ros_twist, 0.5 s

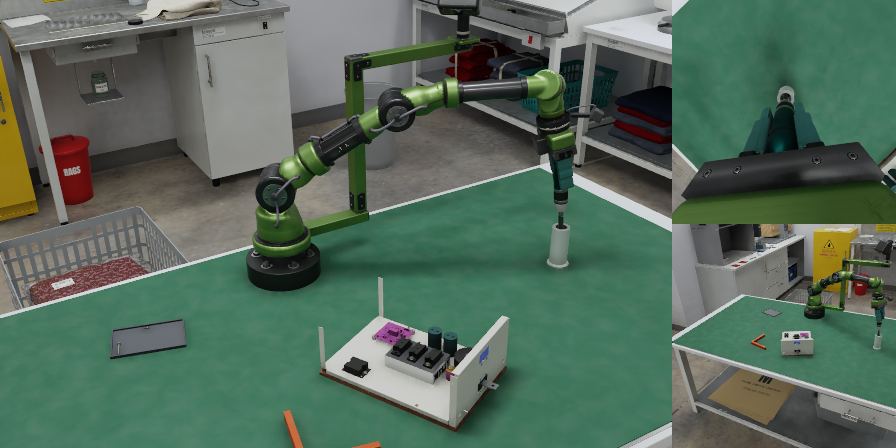R 294 546 212, 10 22 -97, 93 -38 1, 30. Camera 1417 -569 905, -79 40 -46, 47 88 -4

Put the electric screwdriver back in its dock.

twist: {linear: {x: 0.007, y: 0.014, z: -0.059}, angular: {x: -0.11, y: 0.05, z: 0.00}}
gripper: {position: 0.021}
